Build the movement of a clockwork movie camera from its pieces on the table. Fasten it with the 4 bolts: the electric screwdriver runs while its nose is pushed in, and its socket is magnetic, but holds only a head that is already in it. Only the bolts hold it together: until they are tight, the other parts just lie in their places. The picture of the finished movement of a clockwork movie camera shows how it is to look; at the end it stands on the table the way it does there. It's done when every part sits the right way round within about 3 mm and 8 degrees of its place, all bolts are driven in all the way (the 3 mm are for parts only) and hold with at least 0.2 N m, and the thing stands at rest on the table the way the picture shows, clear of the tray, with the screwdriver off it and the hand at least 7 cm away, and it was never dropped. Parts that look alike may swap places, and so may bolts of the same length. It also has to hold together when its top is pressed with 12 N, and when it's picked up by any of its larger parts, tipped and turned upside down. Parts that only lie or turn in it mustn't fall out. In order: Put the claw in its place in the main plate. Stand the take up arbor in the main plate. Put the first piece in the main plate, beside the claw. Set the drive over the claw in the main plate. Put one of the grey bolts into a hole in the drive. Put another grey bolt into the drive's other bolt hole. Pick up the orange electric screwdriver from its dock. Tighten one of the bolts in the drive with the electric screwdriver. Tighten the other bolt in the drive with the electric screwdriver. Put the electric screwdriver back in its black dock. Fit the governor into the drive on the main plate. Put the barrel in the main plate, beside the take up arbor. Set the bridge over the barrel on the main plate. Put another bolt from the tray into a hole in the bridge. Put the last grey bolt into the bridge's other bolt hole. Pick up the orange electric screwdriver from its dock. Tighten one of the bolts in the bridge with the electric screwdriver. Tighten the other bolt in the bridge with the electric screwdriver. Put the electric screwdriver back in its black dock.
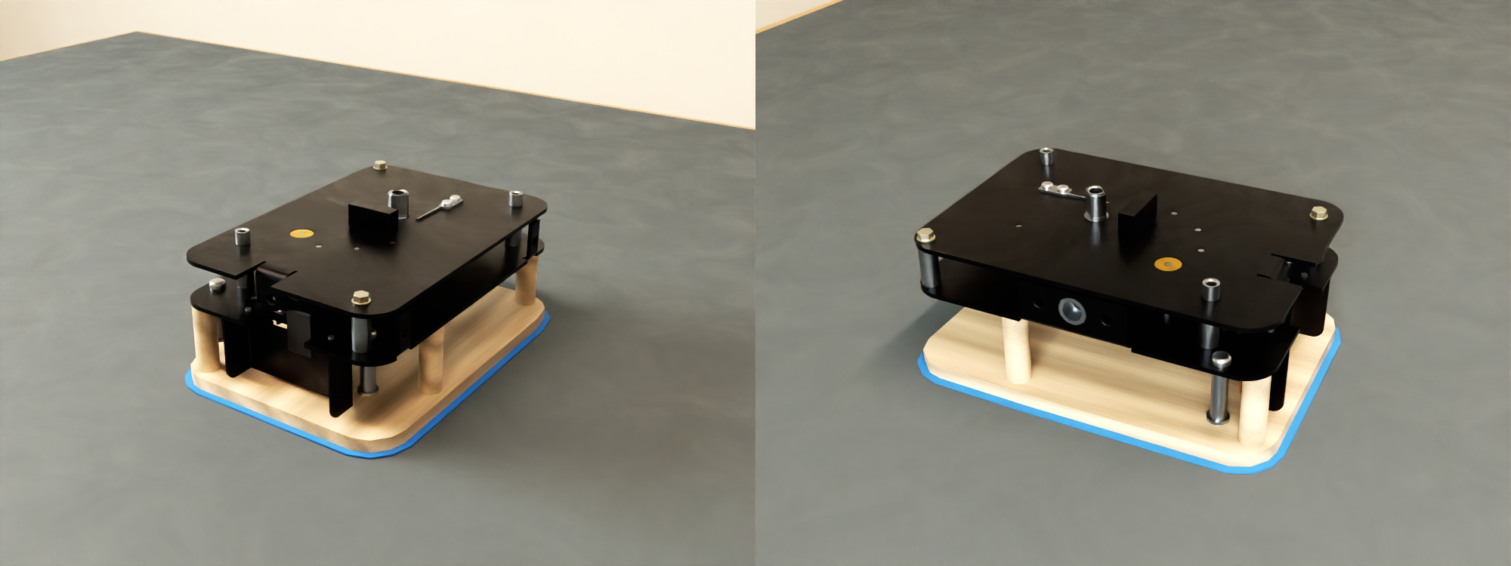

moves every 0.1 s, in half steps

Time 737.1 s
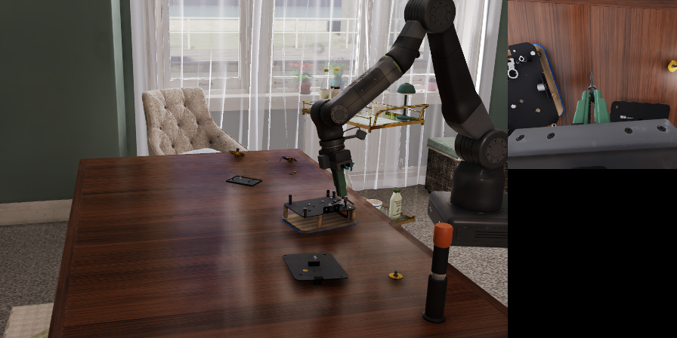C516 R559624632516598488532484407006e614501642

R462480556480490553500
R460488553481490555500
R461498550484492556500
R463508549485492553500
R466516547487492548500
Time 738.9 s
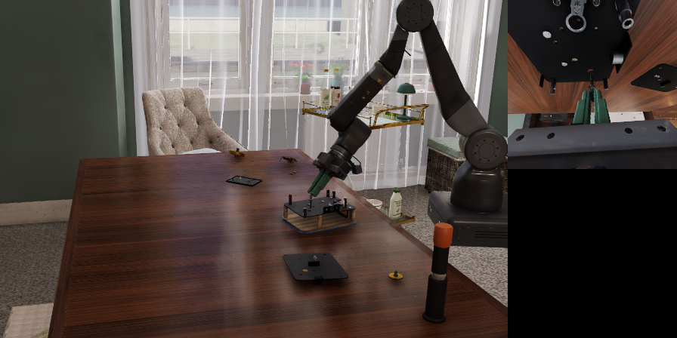C516 R542633656442573463553500415006e610503668

hold
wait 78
R499500498501500502500
R496502497502500504500
R496508497
R500514500501500502500
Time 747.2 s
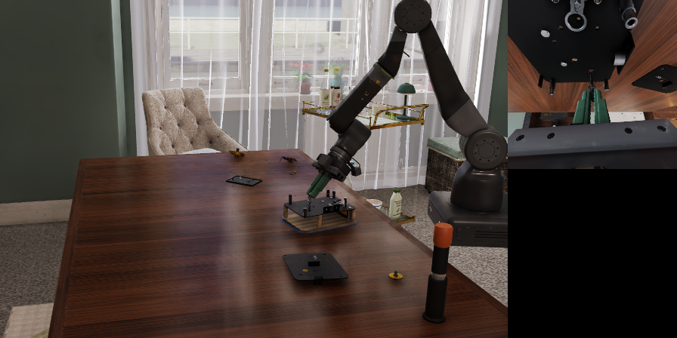C516 R541635656441572464553502415006e608503669

R503516501
R504516500
R504518498
R501518497
R502514499
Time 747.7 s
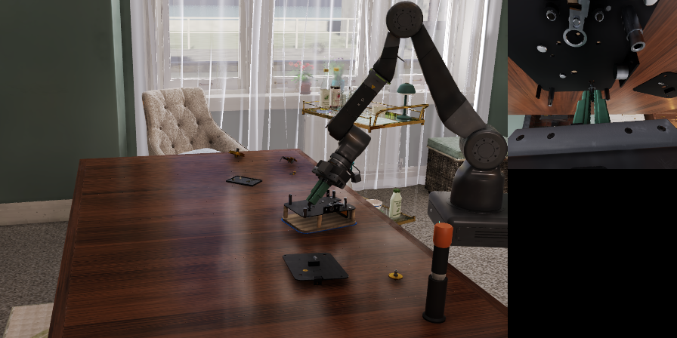C516 R541640656441572464553502415006e604507671

R502508499
hold
hold
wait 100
R503500501
R503502501
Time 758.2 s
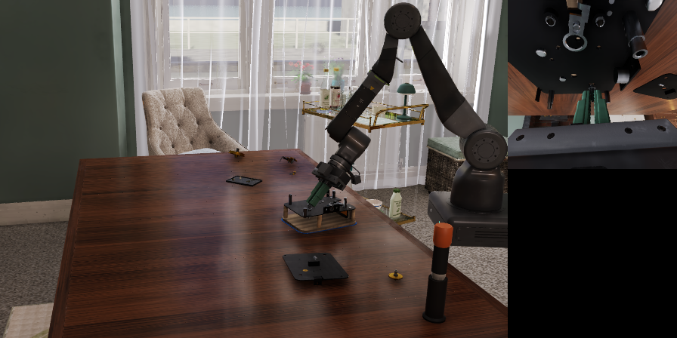C516 R541641656441572464553502415006e602508671

R502502499
R502502499
R502502499
R500502500
hold
